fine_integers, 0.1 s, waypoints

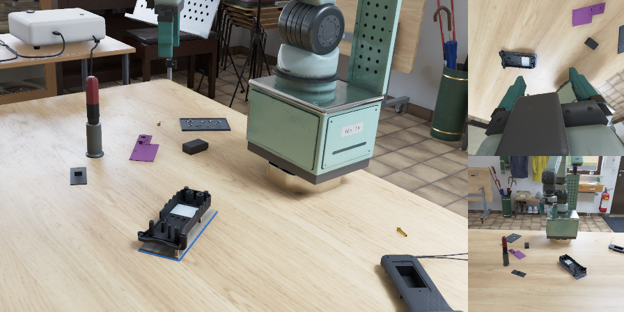R 334 -125 1107, 0 0 -100, -67 -74 0, 90. Camera 1019 914 1405, -59 -70 -40, -78 63 6
33394,-12456,110749,-29312,11220,-18,9000

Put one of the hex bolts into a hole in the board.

30394,-17375,110680,-28283,13610,-22,9100
